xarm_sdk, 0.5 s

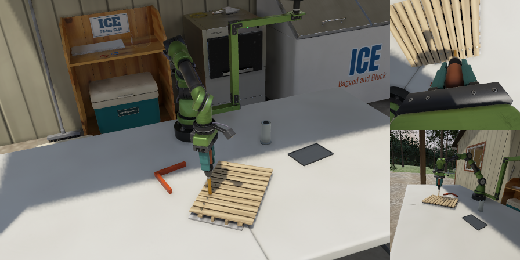R 479 -74 917, 1 1 -100, 79 -62 0, 33. Camera 1477 -346 1622, -85 20 -49, 27 96 -8
arm.set_servo_cartesian([479.4, -73.8, 917.1, -179.9, -0.7, 51.8])
arm.set_gripper_position(296)

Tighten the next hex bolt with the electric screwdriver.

arm.set_servo_cartesian([479.7, -74.3, 912.3, -180.1, -0.8, 51.9])
arm.set_gripper_position(0)
